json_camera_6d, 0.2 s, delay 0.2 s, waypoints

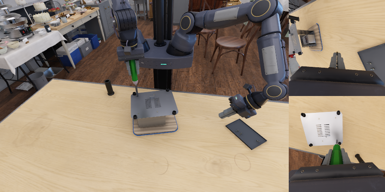R -50 -114 699, 9 75 66, -99 13 -2, 27. L 371 93 711, -55 50 67, 80 54 26, 2. Camera 657, -8 -75 -66
{"right": {"position": [-0.050, -0.114, 0.699], "rotation": [0.103, 0.652, -0.751, -0.991, 0.132, -0.021], "gripper": 0.027}, "left": {"position": [0.371, 0.093, 0.711], "rotation": [0.234, -0.679, 0.696, 0.800, 0.541, 0.259], "gripper": 0.002}}

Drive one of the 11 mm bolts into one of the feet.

{"right": {"position": [-0.049, -0.113, 0.702], "rotation": [0.101, 0.653, -0.750, -0.992, 0.126, -0.023], "gripper": 0.000}, "left": {"position": [0.331, 0.081, 0.714], "rotation": [-0.114, -0.905, 0.410, 0.688, 0.225, 0.689], "gripper": 0.000}}
